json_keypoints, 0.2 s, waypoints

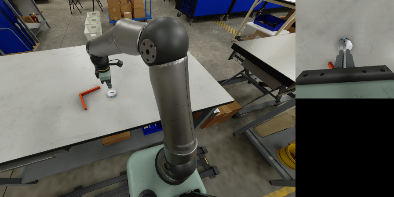R 495 236 80, 1 2 -100, -100 0 -1, 6. Base. Camera 4 132 548, 58 -15 -80, -25 -97 0
{"arm": {"points": [494.0, 233.4, 199.5, 507.8, 235.6, 79.6, 481.7, 235.7, 79.5]}, "base": [0.0, 0.0, 0.000]}

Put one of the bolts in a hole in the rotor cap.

{"arm": {"points": [494.8, 263.2, 183.9, 505.6, 257.1, 64.1, 485.6, 257.4, 64.0]}, "base": [0.1, 0.2, 0.000]}
